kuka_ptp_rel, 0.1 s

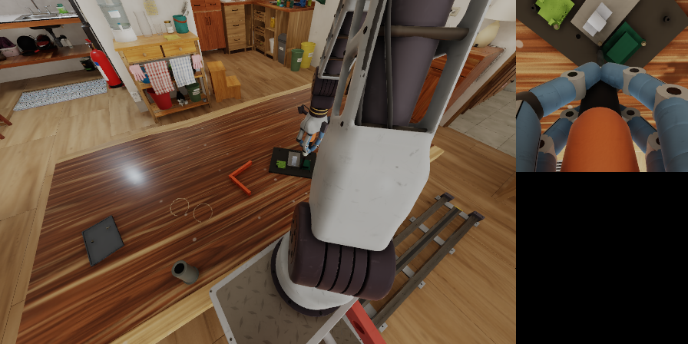R joints 45 24 124 0 31 48, 600 -312 906, 1 -1 -100, -5 -100 1, 0, tips 19 -7 145, 18 6 146, -18 6 146, -18 -9 146. Torso joints 403. Base. Head -34 50. Camera 278 147 1370, 53 -36 -77, -56 -83 0

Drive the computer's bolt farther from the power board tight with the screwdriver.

GRIP(0.4)
